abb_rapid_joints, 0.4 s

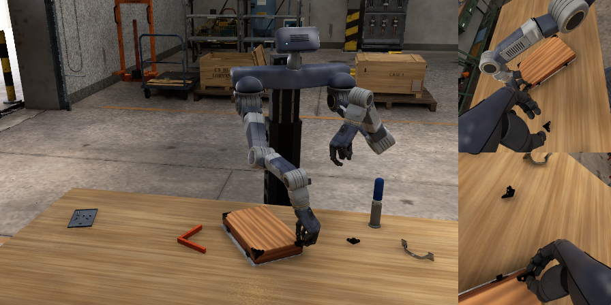R joints -2 63 -14 30 23 -83 -45, 638 -121 62, -23 -31 -92, 54 75 -38, 6, tips 16 38 122, 24 59 125, 6 59 124, -11 43 56, -22 42 51. L joints 11 73 -38 80 63 -115 -23, 499 72 300, -6 29 -95, -29 91 30, 29, tips 15 -25 124, 24 -68 126, 7 -69 125, -10 -40 66, -21 -39 60. Torso joints 557. Base. Camera 2039 -572 946, -93 13 -35, 14 99 -1
T_ROB_R: MoveAbsJ [-2.5,63.2,-13.8,30.3,22.8,-82.6,-45.4], vmax, fine, tool0;
T_ROB_R: g_MoveTo 6.0;
T_ROB_R: Set_thumb [16.0,38.1,122.5];
T_ROB_R: Set_index [23.5,59.0,124.7];
T_ROB_R: Set_middle [6.0,59.1,124.2];
T_ROB_R: Set_ring [-10.5,43.2,55.8];
T_ROB_R: Set_little [-22.0,42.1,51.1];
T_ROB_L: MoveAbsJ [11.5,73.5,-37.6,79.8,62.9,-115.5,-23.0], vmax, fine, tool0;
T_ROB_L: g_MoveTo 28.6;
T_ROB_L: Set_thumb [14.9,-25.0,124.5];
T_ROB_L: Set_index [23.8,-68.4,125.6];
T_ROB_L: Set_middle [6.6,-68.6,125.2];
T_ROB_L: Set_ring [-9.9,-40.3,66.2];
T_ROB_L: Set_little [-20.8,-39.0,59.7];
Set_torso [556.6];
Set_base [0.0,0.0,0.0];

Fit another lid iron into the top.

T_ROB_R: MoveAbsJ [-2.4,63.4,-13.7,30.0,22.8,-82.6,-45.5], vmax, fine, tool0;
T_ROB_R: g_MoveTo 19.2;
T_ROB_R: Set_thumb [15.1,28.9,124.7];
T_ROB_R: Set_index [23.5,65.4,125.8];
T_ROB_R: Set_middle [6.0,65.4,125.3];
T_ROB_R: Set_ring [-10.5,41.6,61.7];
T_ROB_R: Set_little [-21.1,40.4,55.8];
T_ROB_L: MoveAbsJ [11.5,73.5,-37.6,79.7,62.9,-115.4,-23.0], vmax, fine, tool0;
T_ROB_L: g_MoveTo 28.5;
T_ROB_L: Set_thumb [14.8,-25.1,124.4];
T_ROB_L: Set_middle [6.6,-68.7,125.2];
T_ROB_L: Set_little [-20.6,-39.0,59.8];
Set_base [0.1,0.2,0.0];
